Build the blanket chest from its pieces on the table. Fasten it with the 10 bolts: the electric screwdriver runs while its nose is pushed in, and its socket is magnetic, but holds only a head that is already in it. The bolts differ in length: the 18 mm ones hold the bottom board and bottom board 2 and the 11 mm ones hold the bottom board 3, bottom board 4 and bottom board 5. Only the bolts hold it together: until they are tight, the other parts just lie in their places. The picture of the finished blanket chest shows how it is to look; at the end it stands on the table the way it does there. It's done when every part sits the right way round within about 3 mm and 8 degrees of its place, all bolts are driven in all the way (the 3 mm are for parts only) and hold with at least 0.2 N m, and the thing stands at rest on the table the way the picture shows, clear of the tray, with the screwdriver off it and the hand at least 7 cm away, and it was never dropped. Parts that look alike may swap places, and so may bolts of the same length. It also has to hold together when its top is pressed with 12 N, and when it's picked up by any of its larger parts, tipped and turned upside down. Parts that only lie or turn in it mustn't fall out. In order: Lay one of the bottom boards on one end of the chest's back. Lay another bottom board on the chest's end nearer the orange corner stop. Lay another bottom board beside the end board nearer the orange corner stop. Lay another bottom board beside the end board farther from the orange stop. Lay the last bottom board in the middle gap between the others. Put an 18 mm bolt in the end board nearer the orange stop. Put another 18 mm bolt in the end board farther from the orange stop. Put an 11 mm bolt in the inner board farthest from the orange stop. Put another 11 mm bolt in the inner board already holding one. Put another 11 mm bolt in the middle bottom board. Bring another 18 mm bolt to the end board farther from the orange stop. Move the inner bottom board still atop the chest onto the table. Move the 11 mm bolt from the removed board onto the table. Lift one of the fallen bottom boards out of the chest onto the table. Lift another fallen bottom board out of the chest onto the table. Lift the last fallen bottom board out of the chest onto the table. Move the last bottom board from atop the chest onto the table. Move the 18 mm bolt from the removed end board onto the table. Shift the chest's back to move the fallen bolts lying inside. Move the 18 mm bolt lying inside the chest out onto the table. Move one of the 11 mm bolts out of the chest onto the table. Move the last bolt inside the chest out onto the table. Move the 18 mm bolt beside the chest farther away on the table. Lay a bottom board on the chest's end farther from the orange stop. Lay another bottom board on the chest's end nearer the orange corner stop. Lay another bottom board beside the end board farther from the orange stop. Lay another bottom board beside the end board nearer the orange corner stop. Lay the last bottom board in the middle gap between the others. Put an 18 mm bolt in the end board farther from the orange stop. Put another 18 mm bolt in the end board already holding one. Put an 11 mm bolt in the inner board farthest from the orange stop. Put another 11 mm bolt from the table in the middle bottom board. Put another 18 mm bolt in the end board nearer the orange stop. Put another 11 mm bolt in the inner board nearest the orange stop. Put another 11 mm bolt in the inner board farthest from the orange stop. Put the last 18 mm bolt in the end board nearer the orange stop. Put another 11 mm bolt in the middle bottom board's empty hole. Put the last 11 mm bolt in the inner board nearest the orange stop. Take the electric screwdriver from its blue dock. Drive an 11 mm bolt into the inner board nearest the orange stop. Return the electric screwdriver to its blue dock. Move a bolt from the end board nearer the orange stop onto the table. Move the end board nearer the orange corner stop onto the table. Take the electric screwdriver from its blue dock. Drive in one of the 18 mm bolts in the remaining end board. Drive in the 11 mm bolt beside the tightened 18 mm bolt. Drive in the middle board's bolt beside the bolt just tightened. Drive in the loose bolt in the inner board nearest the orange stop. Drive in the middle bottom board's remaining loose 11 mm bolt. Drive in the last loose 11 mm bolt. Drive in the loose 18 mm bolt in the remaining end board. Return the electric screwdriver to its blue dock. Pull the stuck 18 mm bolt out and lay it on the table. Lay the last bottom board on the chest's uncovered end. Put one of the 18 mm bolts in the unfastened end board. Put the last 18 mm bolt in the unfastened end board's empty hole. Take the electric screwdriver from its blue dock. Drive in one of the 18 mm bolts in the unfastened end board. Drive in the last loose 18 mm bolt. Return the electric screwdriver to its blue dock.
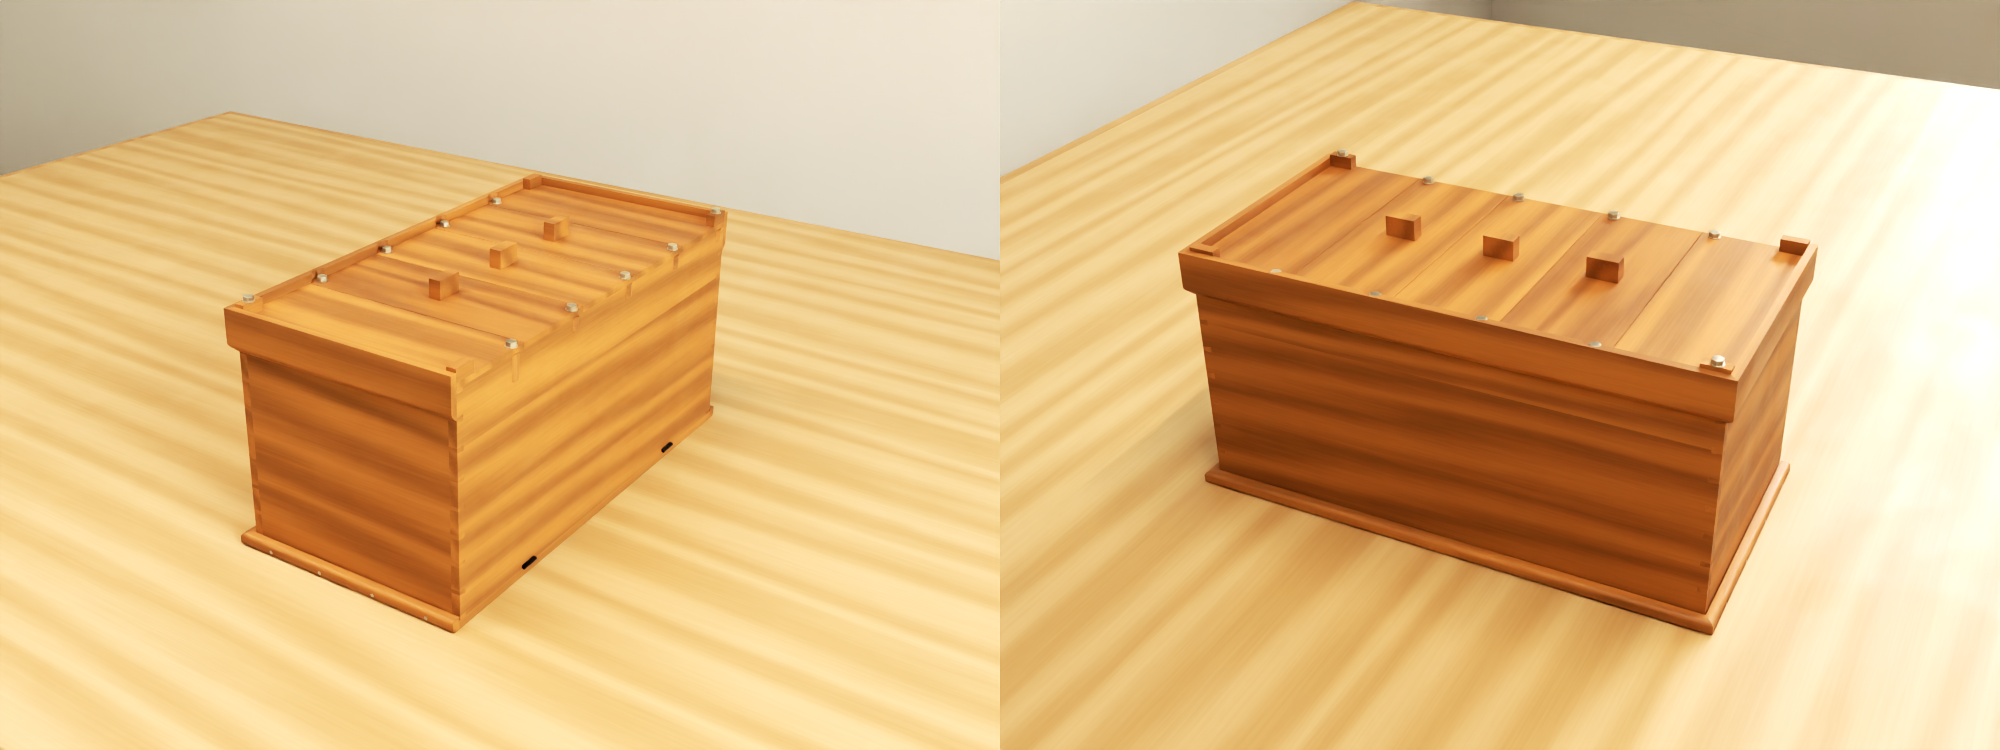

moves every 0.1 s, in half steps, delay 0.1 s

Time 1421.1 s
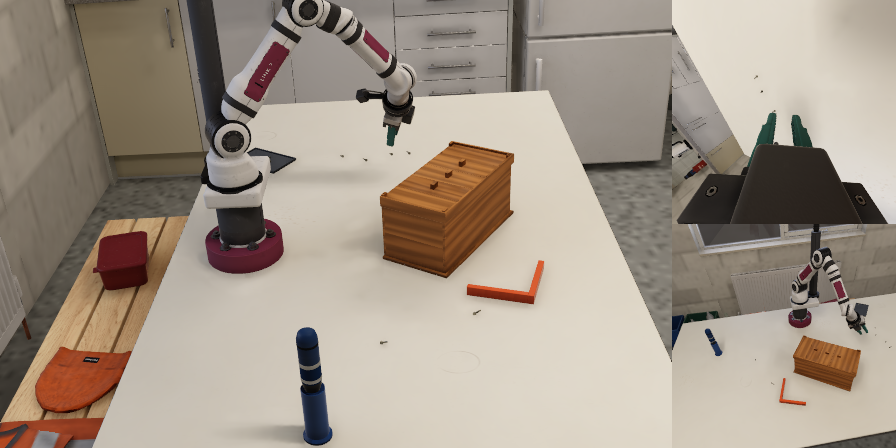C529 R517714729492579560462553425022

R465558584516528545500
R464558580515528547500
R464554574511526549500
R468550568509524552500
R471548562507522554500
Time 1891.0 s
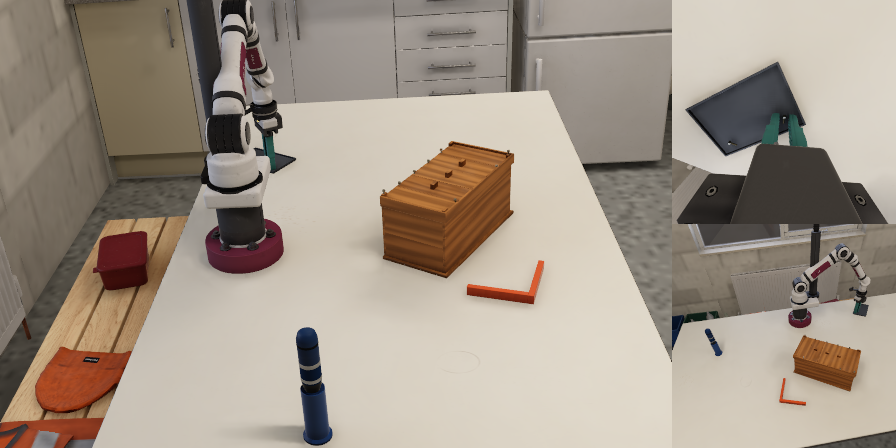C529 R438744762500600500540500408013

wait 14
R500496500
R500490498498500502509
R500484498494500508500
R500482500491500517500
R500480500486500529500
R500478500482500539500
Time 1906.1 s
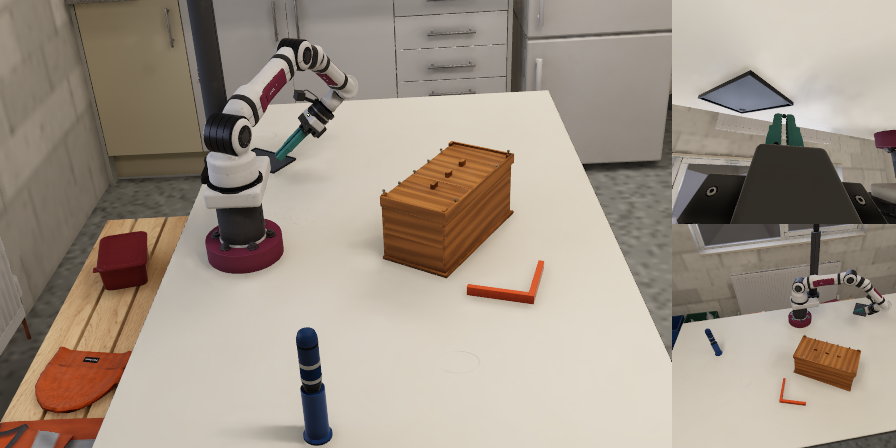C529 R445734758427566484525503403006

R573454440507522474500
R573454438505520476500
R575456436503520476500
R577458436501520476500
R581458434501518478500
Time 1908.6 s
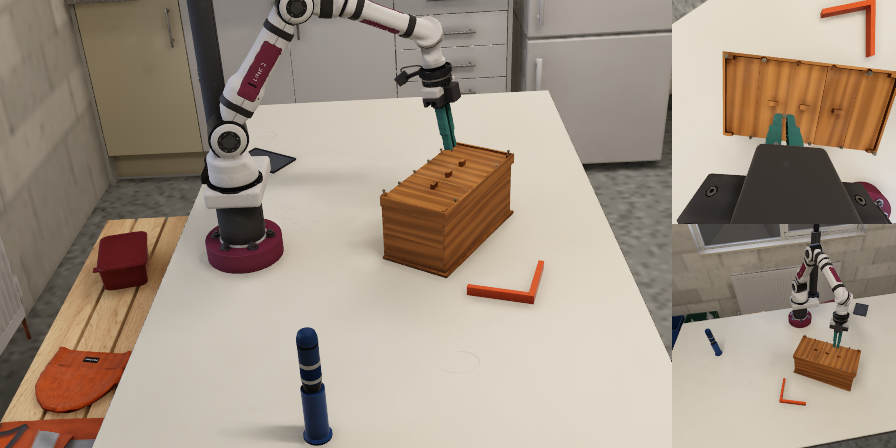C529 R549696668518598492442504418006

R559530445477522481500
R540532462483516487500
R523530479490510493500
R512522491494504496500
R506514498
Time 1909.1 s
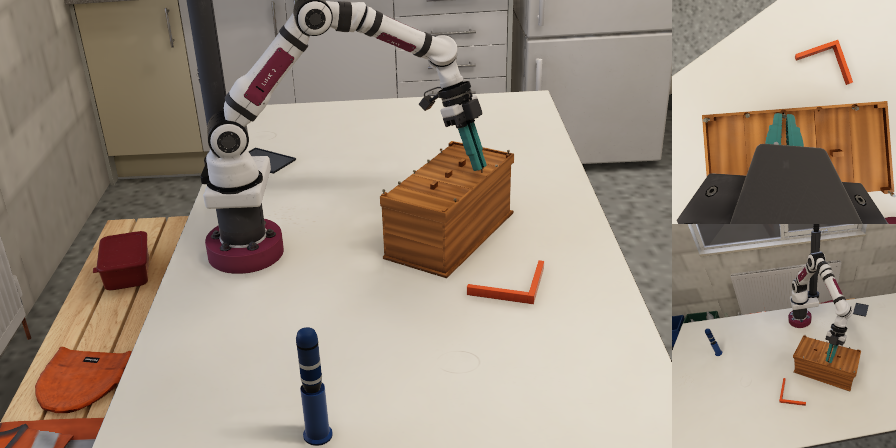C529 R562703656528592473429500429006

hold
hold
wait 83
R498502500
R498504500
R500504500
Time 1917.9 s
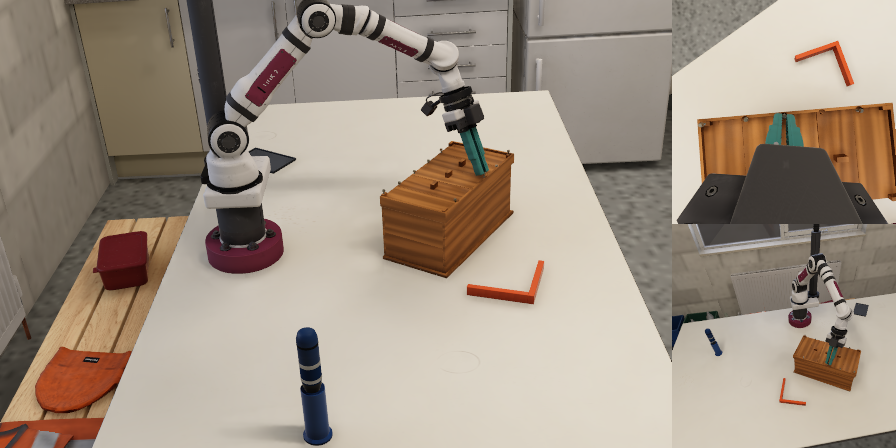C529 R562705656528592472429500429006

R500506500
R500506500
R500506500
R500506500
hold
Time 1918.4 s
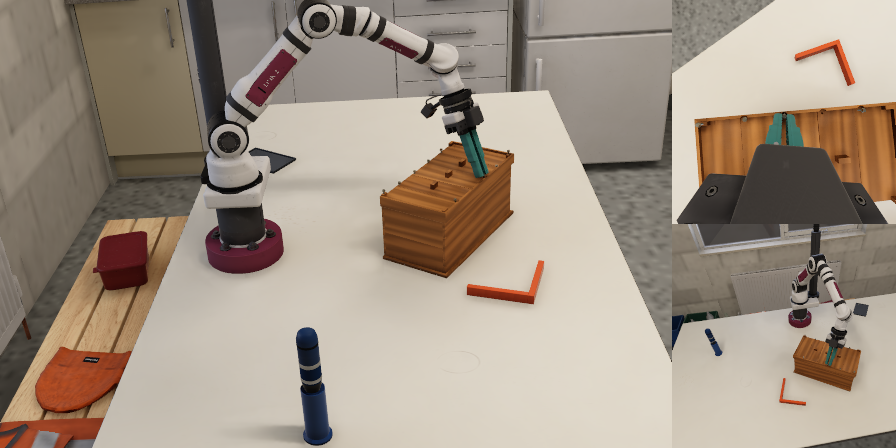C529 R562707656528592472429500429006

hold
hold
hold
hold
hold
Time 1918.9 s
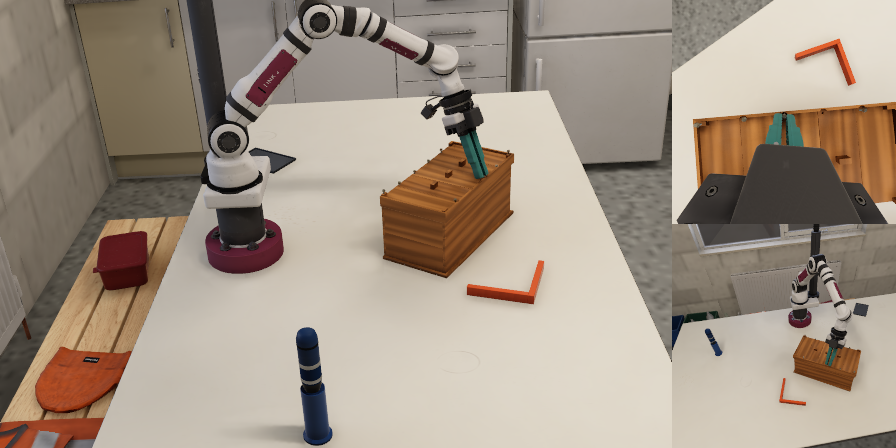C529 R562707656528592472429500429006

hold
R500500500500500500508
hold
R500500500500500500515
R500500500500500500506
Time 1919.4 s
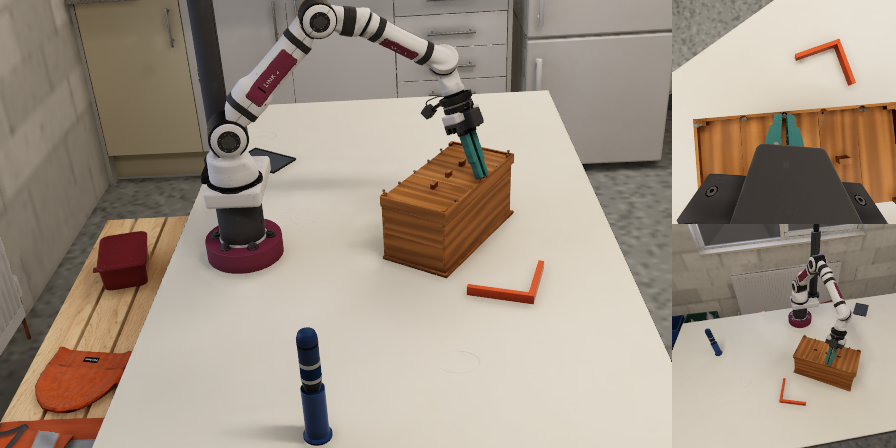C529 R562707656528592472429500429006

hold
hold
hold
R500496500
R500492502
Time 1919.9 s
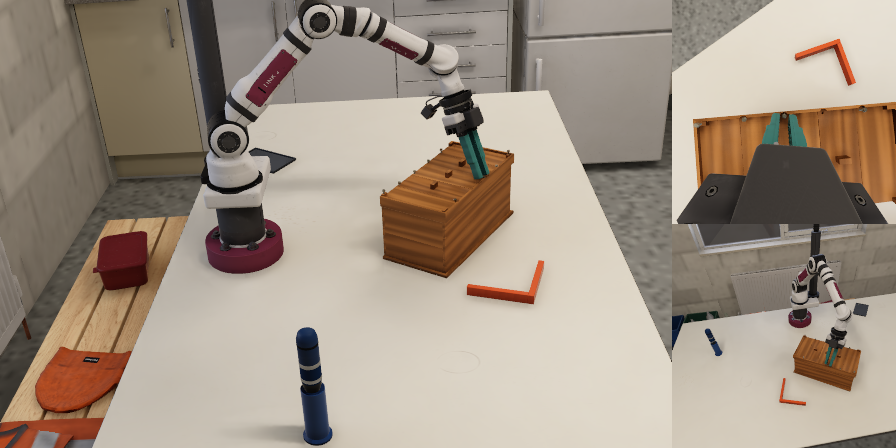C529 R562707656528592472429500429012

R500486502
R500482500
R500482500
R500486500
R500492500
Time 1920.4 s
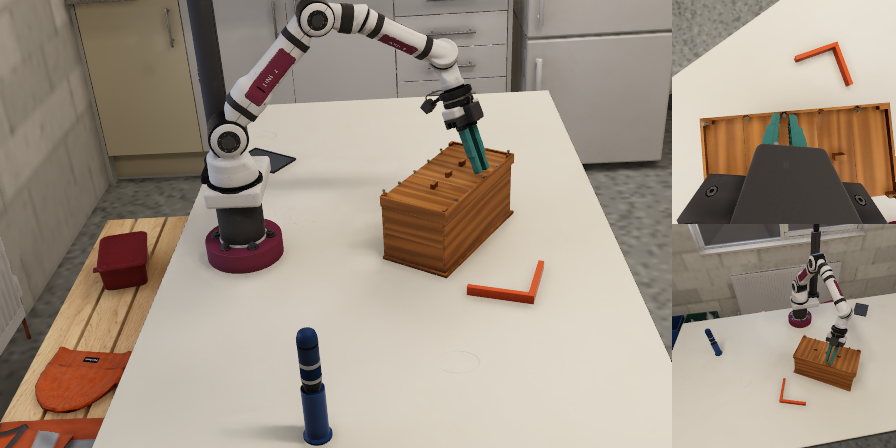C529 R562704656528592472429500429012

hold
hold
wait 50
R496498502500498500510
R488492509500492502500
R477486521500484506500
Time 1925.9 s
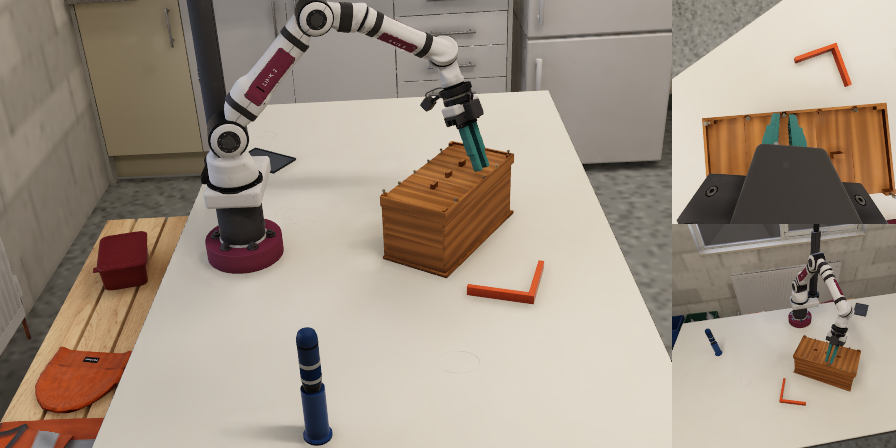C529 R562702656528592472429500429012

R460480536503472512500
R443476549503464516500
R427478564501458518500
R416482573501456518500
R410490575501456518500
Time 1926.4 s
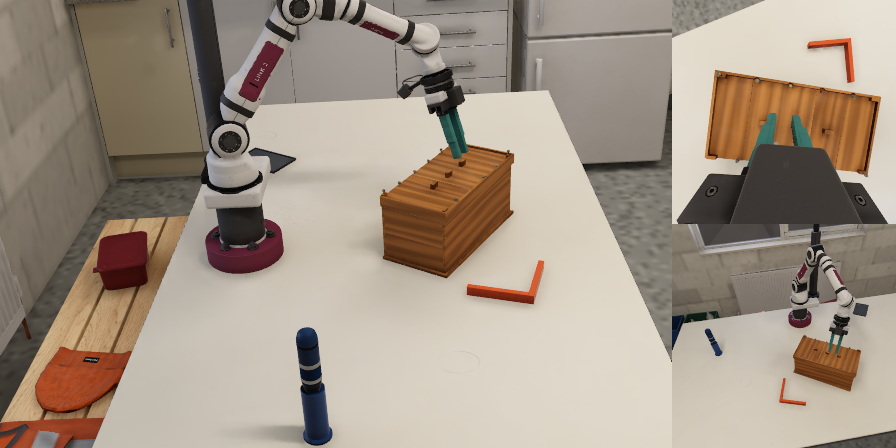C529 R550697666526594479450495413022

R408498575501460516500
R408506573501462516500
R408510573501464516500
R410514573501466516500
R410516573499468516500
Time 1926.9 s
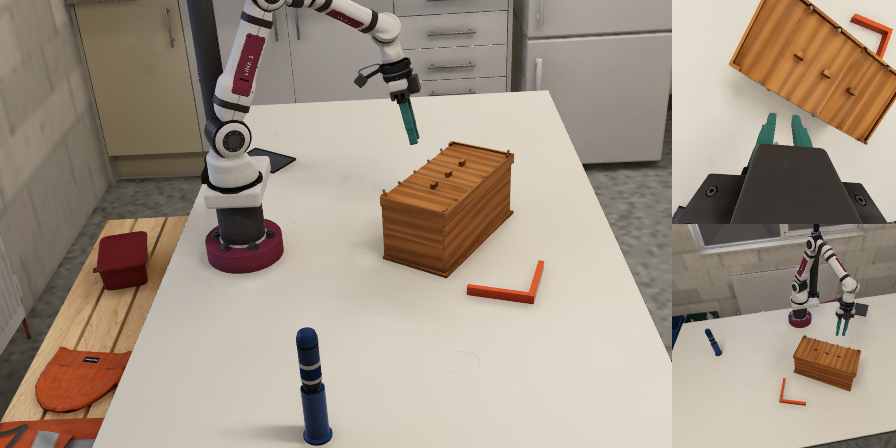C529 R527697685520597487485490402022

R408518573499468516500
R408520575499468514500
R412522579499468514500
R414524581499470514500
R418526579499470514500
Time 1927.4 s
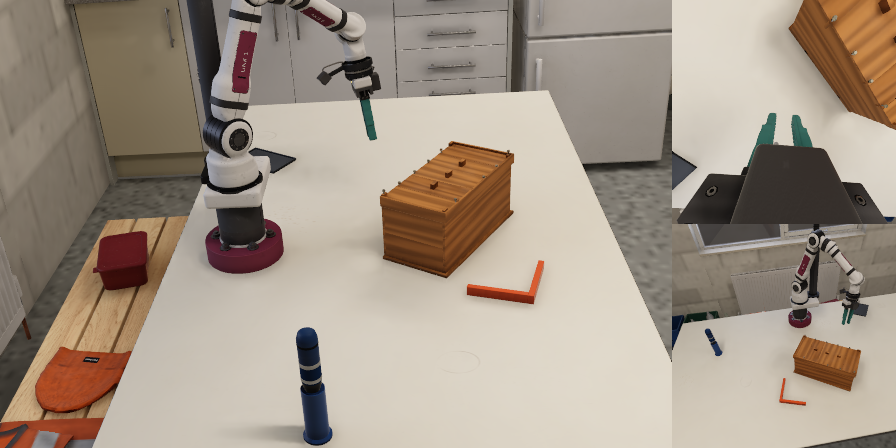C529 R504701704513599489515487402022

R420528574499470514500
R420528572499470512500
R418530573499470512500
R414530573499470512500
R414532571499470514500
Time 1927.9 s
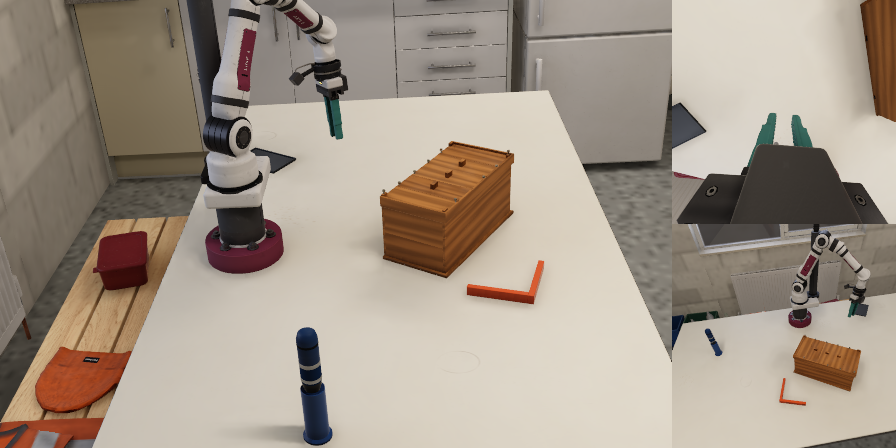C529 R483708723506599488542487410022

R416530569499470512500
R416530569497470512500
R416532571497470512500
R416534575497468512500
R414536575497468512500
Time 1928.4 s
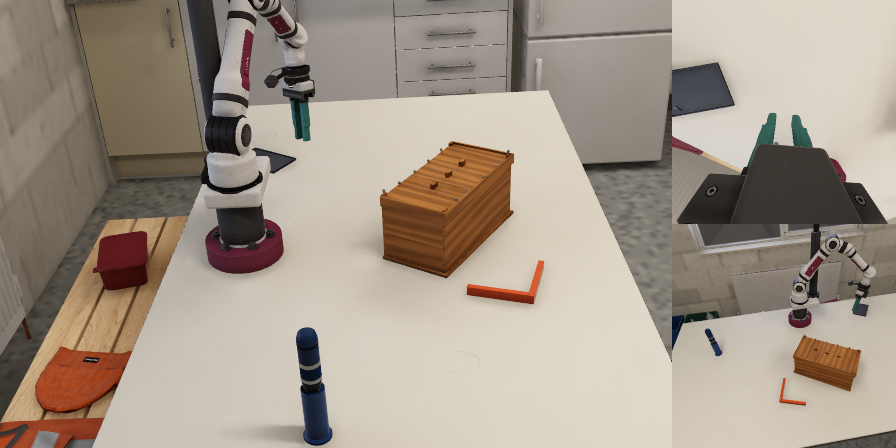C529 R461716741500599484565488425022

R416538571497468512500
R418542567495466512500
R419546564495464514500
R417548563495462514500
R421548562493460512500
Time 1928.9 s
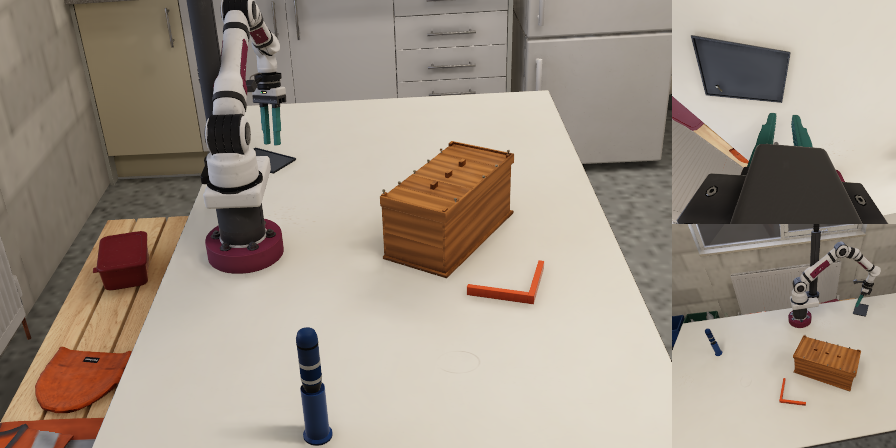C529 R438727760496597476588492452022

R429546564493458512500
R439544557493460512500
R448536547493466510500
R462526532494474508500
R477518521498484506500
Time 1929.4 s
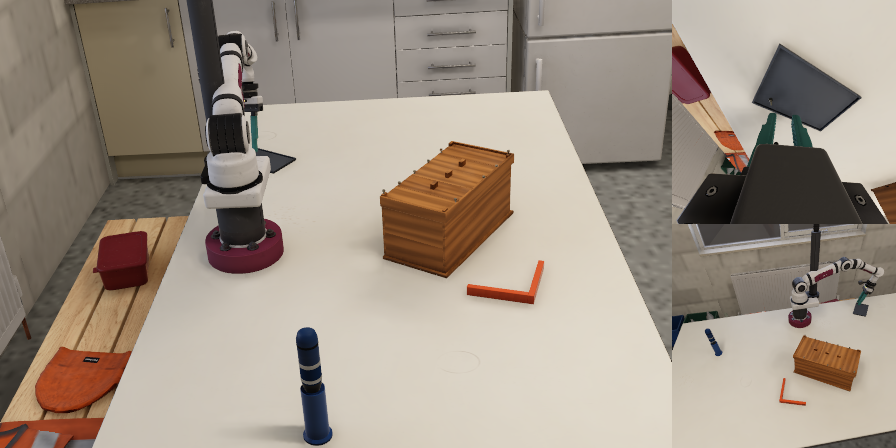C529 R423737773497594467598497482022

R489510513500490504500
R494504506
hold
hold
hold
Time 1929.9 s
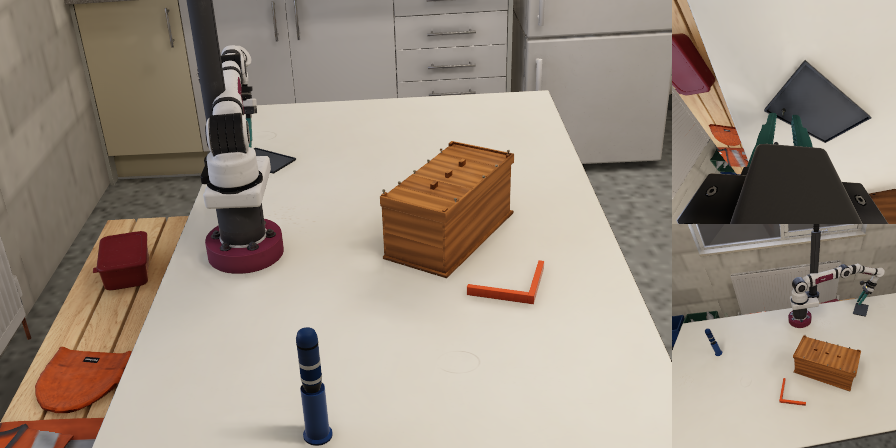C529 R419739775497594466600500491022

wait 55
R500502500500500500488
R500504498
R502506498
R502510496500502500500
R500514496
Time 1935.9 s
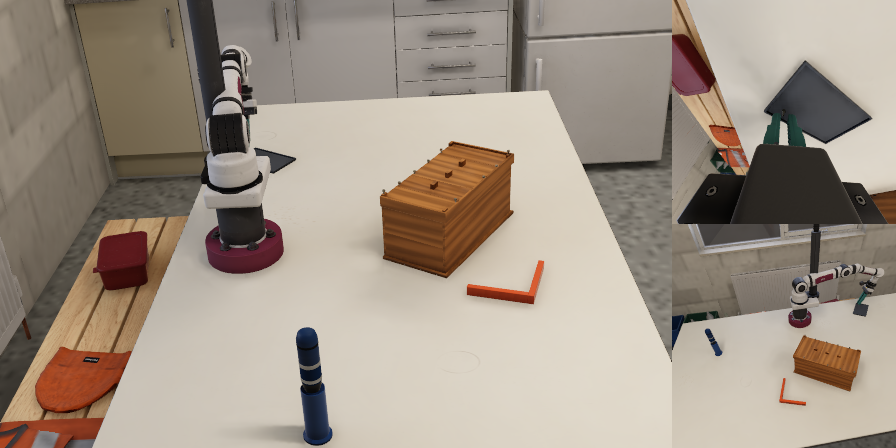C529 R419740775497594466600500491010

R498514498
R498512498
R498508500
R498504500
hold
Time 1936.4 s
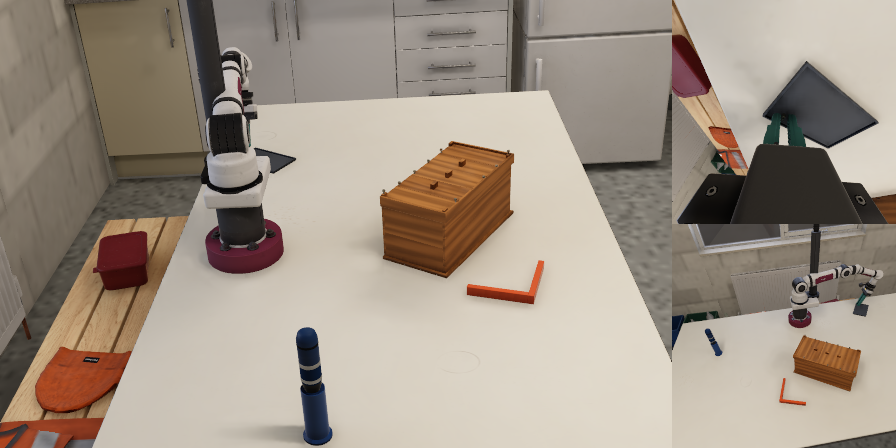C529 R419743775497594466600500490010

hold
R500500500500500500490
hold
hold
hold
hold
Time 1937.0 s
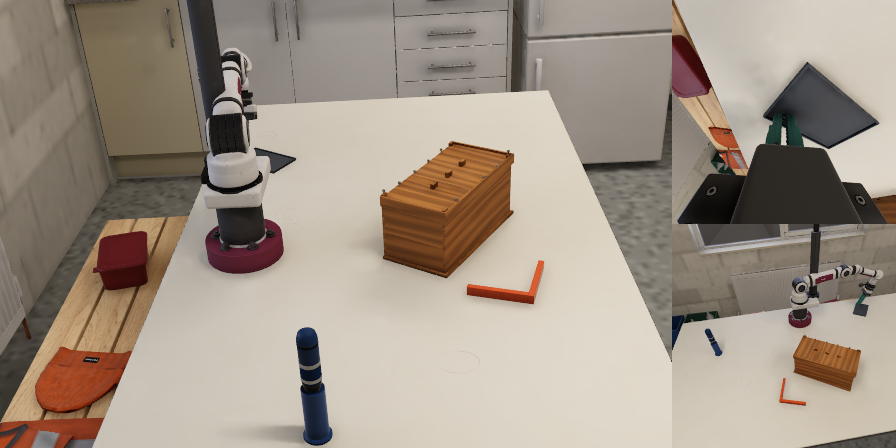C529 R419743775497594466600500490006

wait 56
R500498502
R500494502500502500500
R500490502502510500500
R500486502504520498500
R500486502504532498500
R500490502506544498500
